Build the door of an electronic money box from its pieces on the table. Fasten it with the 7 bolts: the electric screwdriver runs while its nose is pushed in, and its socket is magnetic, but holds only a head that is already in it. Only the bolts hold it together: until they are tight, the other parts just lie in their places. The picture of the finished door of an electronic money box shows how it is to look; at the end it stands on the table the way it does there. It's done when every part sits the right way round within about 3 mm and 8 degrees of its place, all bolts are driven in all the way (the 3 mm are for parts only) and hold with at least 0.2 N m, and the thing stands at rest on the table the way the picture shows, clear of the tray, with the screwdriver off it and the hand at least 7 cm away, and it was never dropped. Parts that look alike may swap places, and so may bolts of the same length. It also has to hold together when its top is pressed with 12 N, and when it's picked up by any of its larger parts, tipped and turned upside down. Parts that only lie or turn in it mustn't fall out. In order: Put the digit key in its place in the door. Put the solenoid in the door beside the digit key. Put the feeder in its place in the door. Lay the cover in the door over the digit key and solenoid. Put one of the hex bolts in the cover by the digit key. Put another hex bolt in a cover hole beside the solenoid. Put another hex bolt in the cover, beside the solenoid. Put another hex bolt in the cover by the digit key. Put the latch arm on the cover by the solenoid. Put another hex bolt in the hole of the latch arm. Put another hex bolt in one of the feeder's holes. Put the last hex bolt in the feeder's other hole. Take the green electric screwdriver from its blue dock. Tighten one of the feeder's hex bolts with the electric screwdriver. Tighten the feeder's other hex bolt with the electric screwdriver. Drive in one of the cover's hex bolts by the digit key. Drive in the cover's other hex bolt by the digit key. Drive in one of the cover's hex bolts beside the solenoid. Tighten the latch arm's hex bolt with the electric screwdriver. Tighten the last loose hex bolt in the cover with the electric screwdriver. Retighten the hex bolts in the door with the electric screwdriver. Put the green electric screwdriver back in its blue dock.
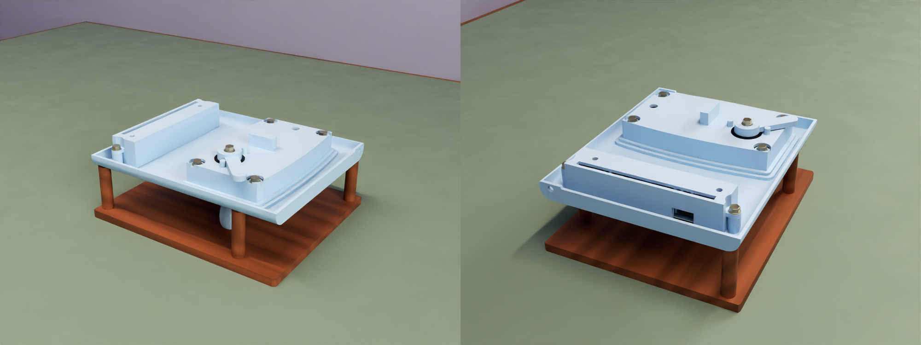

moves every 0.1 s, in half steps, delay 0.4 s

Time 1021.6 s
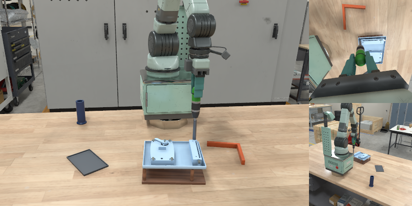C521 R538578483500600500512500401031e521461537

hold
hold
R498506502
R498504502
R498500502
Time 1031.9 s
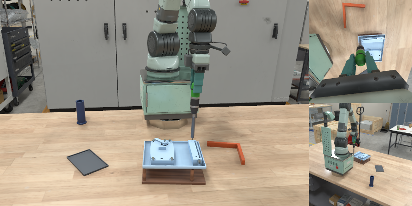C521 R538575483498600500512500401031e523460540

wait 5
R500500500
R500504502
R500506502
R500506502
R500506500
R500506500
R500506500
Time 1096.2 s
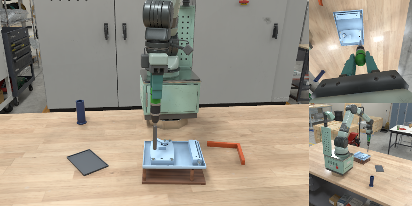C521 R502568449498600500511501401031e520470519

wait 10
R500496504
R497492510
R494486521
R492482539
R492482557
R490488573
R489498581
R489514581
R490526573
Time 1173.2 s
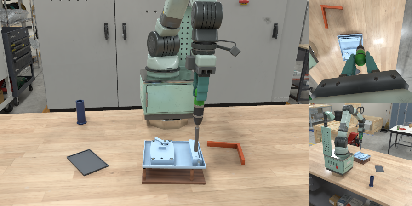C521 R534569448499600500511500401031e531472519

R470516503
R482512500
R490510499
R496506500
hold
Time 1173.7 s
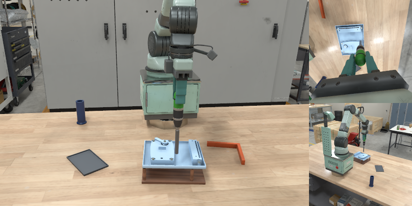C521 R519572450499600500511500401031e525471519

hold
hold
hold
hold
hold
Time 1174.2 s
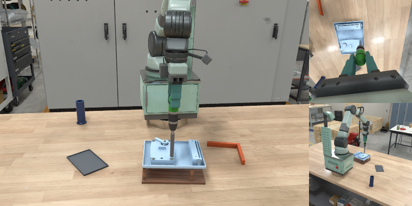C521 R516575450499600500511500401031e524472517

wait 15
R500500500
R500504500
R500508500
R500510500
R500510500
R500510500
R500510500
R500510500
hold
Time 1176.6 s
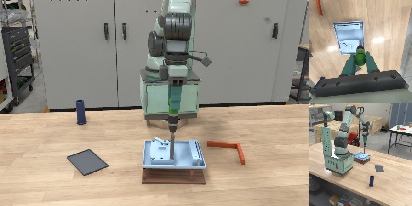C521 R516577450499600500511500401031e524472517

hold
hold
R500506500
hold
R502506500
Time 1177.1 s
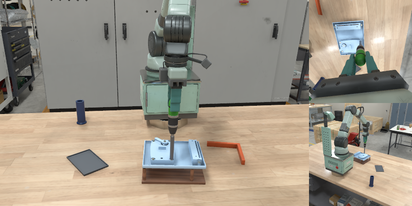C521 R516578450499600500511501401031e524473516

R502506500
hold
R500508500
hold
hold
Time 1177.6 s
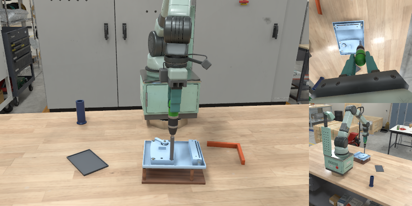C521 R516578450499600500512500401031e525473515

hold
hold
hold
R500508500
hold
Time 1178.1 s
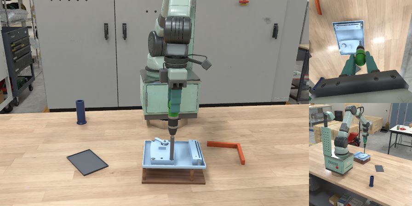C521 R516579450499600500511501401031e525473515

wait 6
R502506500
R500474500
R500428500
R498426500
R500458498
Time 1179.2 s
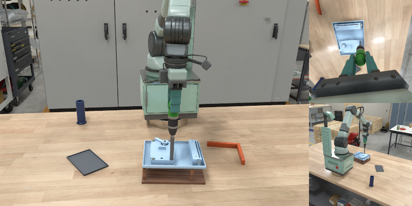C521 R516579449499600500511501401031e525473515

R500492500
hold
hold
hold
hold
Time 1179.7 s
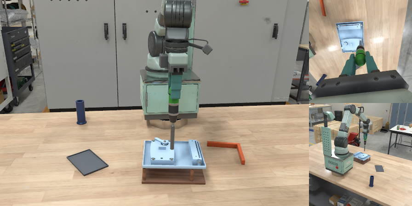C521 R516568449499600500511500401031e524470520

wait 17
R498498500
R490500501
R480502502
R466506502
R455510503
R451516503
R452518501
R462514500
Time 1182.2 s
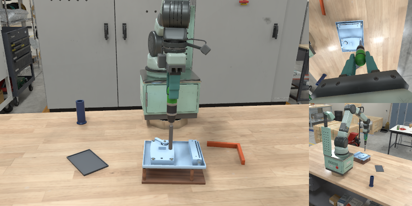C521 R514568450499600500511500401031e523470520

R474512499
R488510499
R498508500
hold
hold
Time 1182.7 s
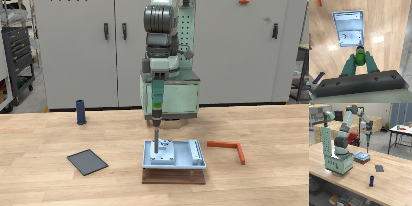C521 R503572450499600500511500401031e519471518

hold
hold
hold
hold
hold
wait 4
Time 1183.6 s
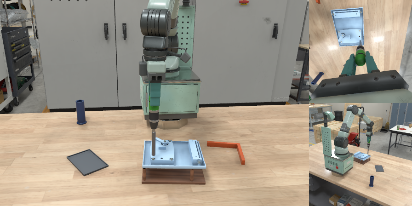C521 R501574450499600500511500401031e518471516

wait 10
R500500500
R498504500
R498508500
R500510500
R500510500
R500510500
R500508500
R500508500
R500508500
R500510500
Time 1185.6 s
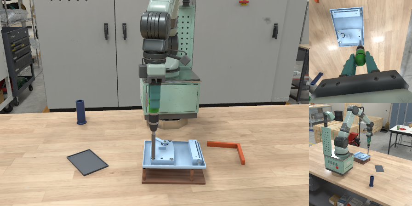C521 R501576450499600500511500401031e518472515

hold
hold
hold
R500506500
R500506500
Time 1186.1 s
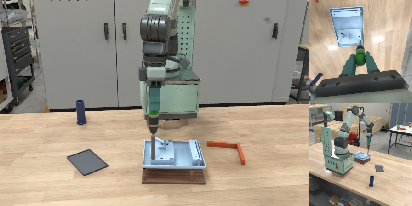C521 R501578450499600500511500401031e518473514

hold
R500506500
R500508500
hold
hold
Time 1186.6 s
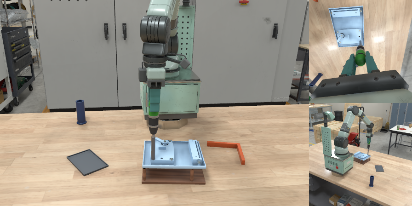C521 R501578450499600500511500401031e518473514

hold
hold
hold
hold
hold
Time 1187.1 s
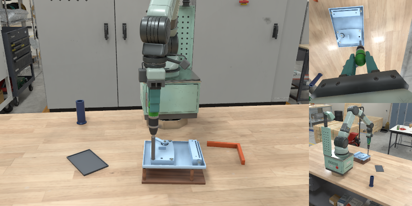C521 R501579450499600500512501401031e518473514

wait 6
R500478500
R500432500
R498422500
R500454500
hold
hold
hold
hold
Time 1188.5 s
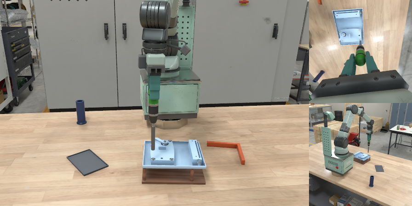C521 R501568450499600500511500401031e518470519

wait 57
R499498508
R498498520
R500502534
R501506548
R501508564
R502508575
R501508581
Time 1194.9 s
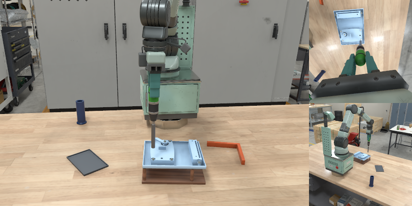C521 R501567452499600500511500401031e518469520

R501508581
R502508571
R502510553
R502512534502500500500
R502512520
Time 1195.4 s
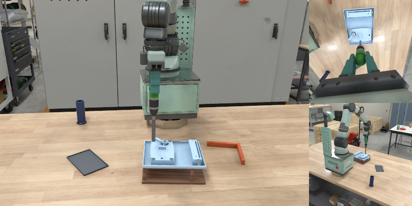C521 R501570468499600500511500401031e517463532

R501510510
R500508504
hold
hold
hold
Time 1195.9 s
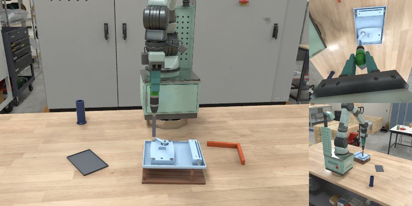C521 R502573480499600500511501401031e516460539

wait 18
R498500500
R498504498
R498508498
R500508498
R500508500
R500508500
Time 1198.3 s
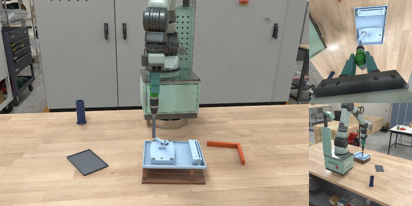C521 R501574481499600500511501401031e516460539

R500508500
R500508500
R500508500
R500508502
hold
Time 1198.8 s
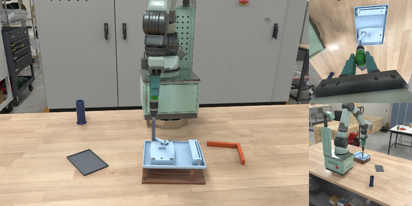C521 R501577481499600500511501401031e516461537

hold
R500506500
hold
R500506500
R500504500
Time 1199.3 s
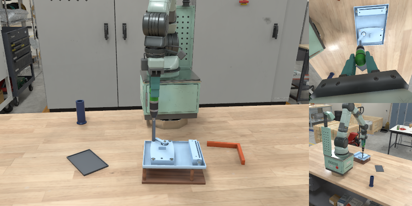C521 R501578481499600501511501401031e516461536

R500506500
hold
R500506500
hold
hold
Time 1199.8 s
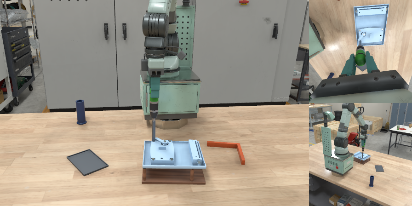C521 R501578481499600501511501401031e516461536

R500506502
hold
hold
hold
hold
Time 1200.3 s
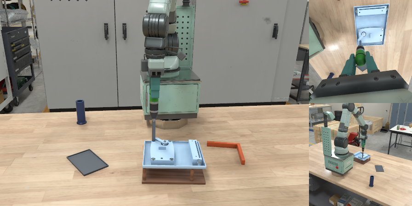C521 R501578481499600501511501401031e516462535

R500506500
hold
hold
hold
R500498500
R500460502
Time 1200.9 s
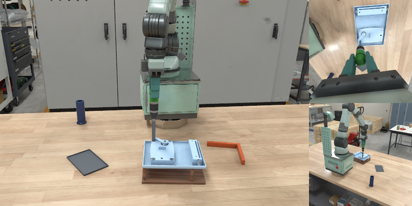C521 R501579481499600501511501401031e516462535

R502424502
R502432502
hold
R498496500
hold
R500498500
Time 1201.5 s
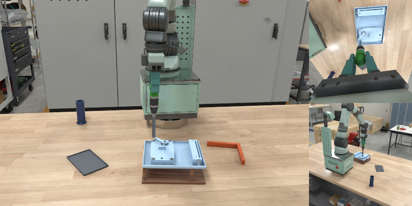C521 R501571481499600500511501401031e515460541

hold
hold
hold
hold
hold
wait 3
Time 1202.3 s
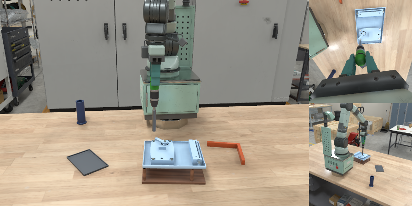C521 R502568481499600500511501401031e515459544

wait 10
R500498498
R505498494
R513498491
R524500486
R532502483
R534506482
R532510481
R524512486
R515512492
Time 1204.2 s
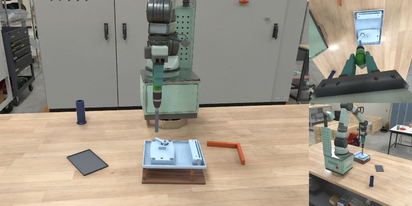C521 R505568479499600501511501401031e516459542

R506508497
R502506498
hold
hold
hold
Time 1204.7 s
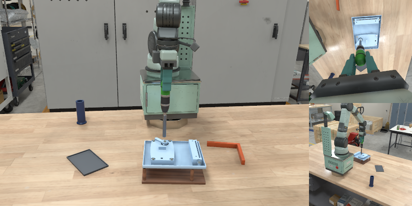C521 R511571475499600501511501401031e518461538

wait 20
R502500500
R504504500
R502508502
R500510500
R500508500
R500508500
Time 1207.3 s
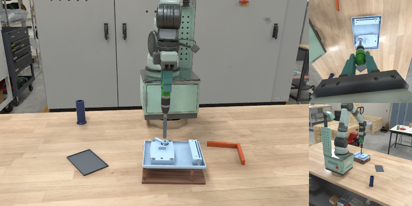C521 R511572475499600500511501401031e519461537

R500508500
R500508500
R502508500
hold
hold
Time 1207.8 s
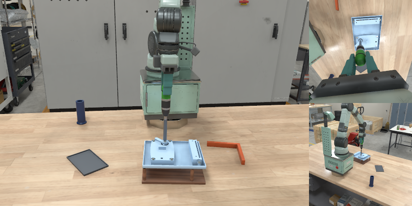C521 R511574476499600501511501401031e519461536

hold
R498506502
hold
R500506500
hold
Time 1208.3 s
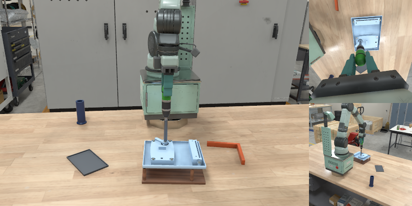C521 R512575475499600500511500401031e519462535

R500508502
hold
R498506502
hold
hold
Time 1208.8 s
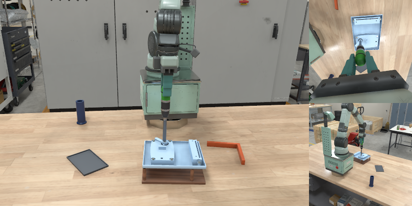C521 R512575476499600501512501401031e519462535

hold
hold
hold
hold
hold
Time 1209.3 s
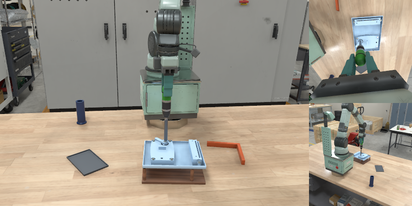C521 R512575475500600500511500401031e519462535

hold
R498508504
hold
hold
hold
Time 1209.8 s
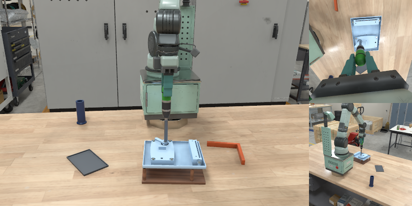C521 R511575475499600499511499401031e519462535

R502502504
R504498500
R498492502
R502486502
R500484498
